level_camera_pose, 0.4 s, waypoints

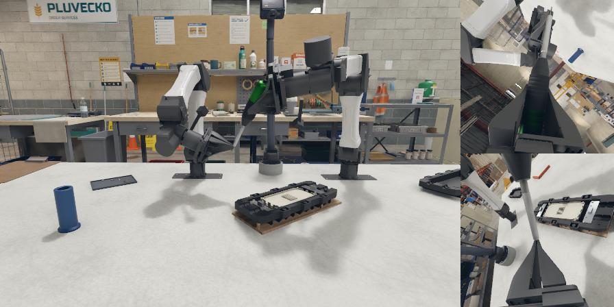R 0 146 751, 91 42 -3, -23 43 -87, 2. L 59 28 673, -96 16 22, -11 50 -86, 35. Camera 312, 0 22 98, 100 0 0
R500537438591542497477543413002 L515507418404516522489550414035

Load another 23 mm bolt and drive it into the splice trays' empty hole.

R500536438591541497477543413017 L515507419404517522489551414025
